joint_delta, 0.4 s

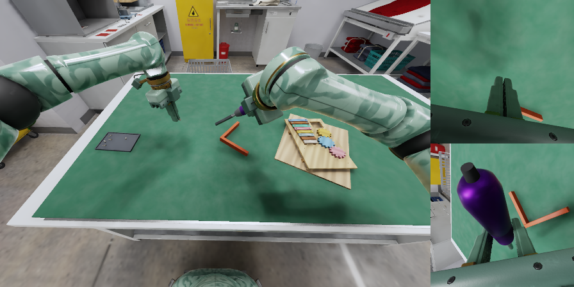R joints 94 33 -69 121 86 -118 -1, 580 -102 195, 68 8 -73, -63 -43 -64, 31. L joints 110 26 -95 68 136 -104 140, 629 147 116, -7 -15 -99, 91 -41 0, 2. Torso joints 189. Base. Head 0 50. Camera 214 0 457, 65 0 -76, 0 -100 0

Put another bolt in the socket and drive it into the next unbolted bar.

R466377433517364444795470 L500500500501500500500498 B500500500
